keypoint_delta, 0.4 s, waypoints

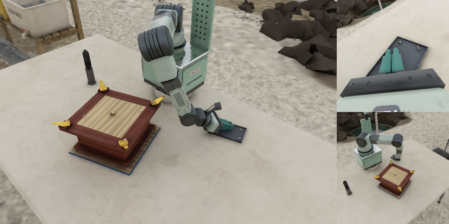R 266 801 862, 86 47 21, 24 1 -97, 6. Camera 1583, 0 64 77, 100 0 0

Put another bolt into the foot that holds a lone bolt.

R470411487497512485499501500
